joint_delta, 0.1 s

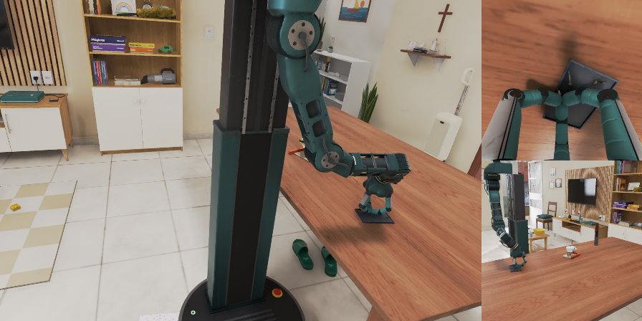R joints -83 19 69 40 -79 99, 64 426 2, -1 0 -100, 93 -36 0, 1, tips 0 -10 134, 9 5 135, -6 4 134. Torso joints 715. Base. Camera 772 -365 627, -84 32 -44, 32 94 8

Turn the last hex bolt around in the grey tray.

R499501496499503498499t500501500i498499499m501500499 B500500500
